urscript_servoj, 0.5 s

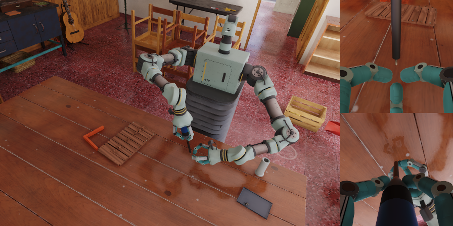R joints 102 17 -100 84 -91 84 93, 523 16 200, -7 30 -95, -57 77 28, 21, tips 0 -18 146, 17 8 146, -17 8 146. L joints 53 46 -72 96 -68 41 -138, 513 68 73, 16 -90 -40, -81 -35 46, 14, tips 0 15 133, 13 -7 133, -13 -7 132. Torso joints 311. Base. Camera 1289 244 997, -71 -30 -64, -45 89 8
servoj([1.7832, 0.2931, -1.7472, 1.4584, -1.5873, 1.4716, 1.6231]) # right
rq_move(217) # right
set_thumb([0.000, -0.018, 0.146]) # right
set_index([0.017, 0.008, 0.146]) # right
set_middle([-0.017, 0.008, 0.146]) # right
servoj([0.9269, 0.8106, -1.2606, 1.6723, -1.1844, 0.7157, -2.4105]) # left
rq_move(231) # left
set_thumb([0.000, 0.015, 0.133]) # left
set_index([0.013, -0.007, 0.133]) # left
set_middle([-0.013, -0.007, 0.132]) # left
set_torso([0.311])
set_base([0.000, 0.000, 0.0000])

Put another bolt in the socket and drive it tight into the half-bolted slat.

servoj([1.8009, 0.3529, -1.7757, 1.4714, -1.5920, 1.5022, 1.4585]) # right
rq_move(244) # right
set_thumb([-0.002, 0.001, 0.136]) # right
set_index([-0.012, -0.006, 0.125]) # right
set_middle([0.012, -0.006, 0.126]) # right
servoj([1.0476, 0.8529, -1.3863, 1.6624, -1.1738, 0.7304, -2.0198]) # left
rq_move(230) # left
set_thumb([0.000, 0.015, 0.132]) # left
set_index([0.014, -0.008, 0.132]) # left
set_torso([0.310])
set_base([0.000, 0.000, -0.0004])
